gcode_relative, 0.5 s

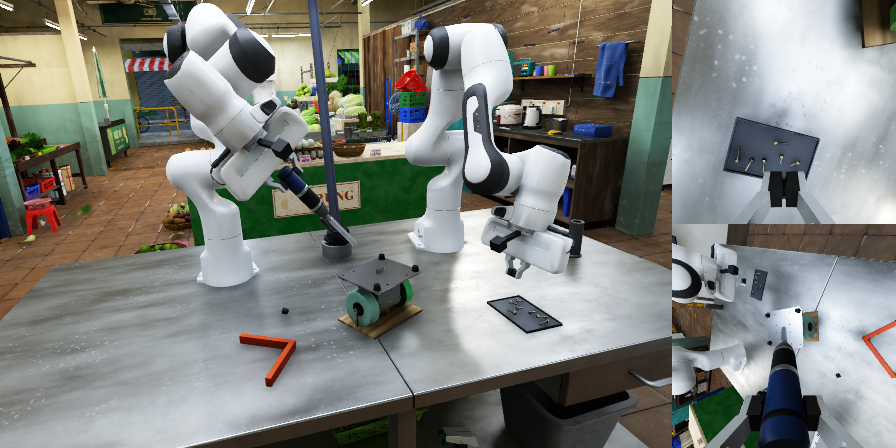R 470 -206 372, 0 64 -77, 31 -73 -61, 31. L 532 287 116, 1 -26 -97, -95 -30 7, 3. Camera 1300 -319 541, -92 23 -31, 25 97 -5

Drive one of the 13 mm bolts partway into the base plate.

T1 G91 G1 X0.0 Y0.0 Z0.0 A0.0 B0.0 C0.0 S0.0
T2 G91 G1 X-5.0 Y-2.6 Z6.9 A-1.9 B6.0 C18.8 S0.0
